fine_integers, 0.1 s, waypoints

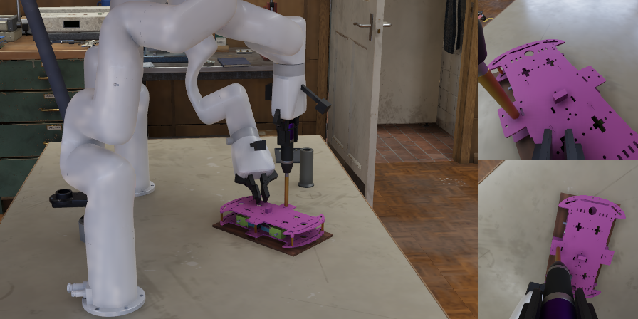R 461 30 240, 0 2 -100, -59 -81 -2, 31. L 400 71 76, 16 -75 -64, -98 -21 0, 12. Camera 208 -1636 709, 8 95 -30, 100 -8 0
46124,3024,23965,-29678,9707,120,3144,40015,7087,7607,18998,-15396,8935,1199

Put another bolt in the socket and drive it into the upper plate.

46135,2950,25640,-29780,9745,171,1905,39983,7168,7326,19057,-15407,8892,1200
